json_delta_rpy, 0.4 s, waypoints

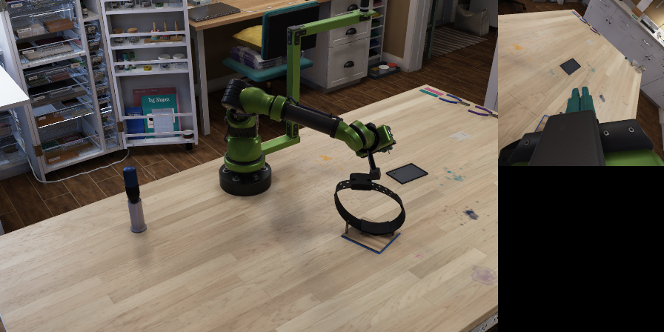R 402 192 1010, -28 81 -52, 61 57 55, 6. Camera 1307 -844 1757, -72 47 -52, 56 83 -3

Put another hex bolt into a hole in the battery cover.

{"arm": {"position": {"x": 12.4, "y": -82.1, "z": 7.4}, "rotation": {"roll": 1.9, "pitch": 27.0, "yaw": -5.0}, "grip": 0.00}}
